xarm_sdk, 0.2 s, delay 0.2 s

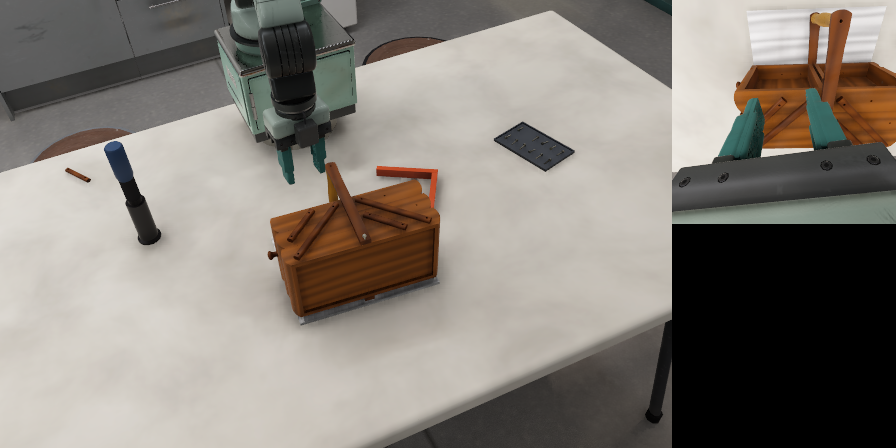R 434 -116 231, 0 -1 -100, -7 100 -1, 46. Camera 1240 -337 920, -67 22 -70, 39 92 -8
arm.set_servo_cartesian([433.9, -116.2, 231.2, -179.6, -0.1, -176.3])
arm.set_gripper_position(413)

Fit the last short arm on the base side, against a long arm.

arm.set_servo_cartesian([391.8, -203.6, 249.1, -179.9, -0.5, -201.4])
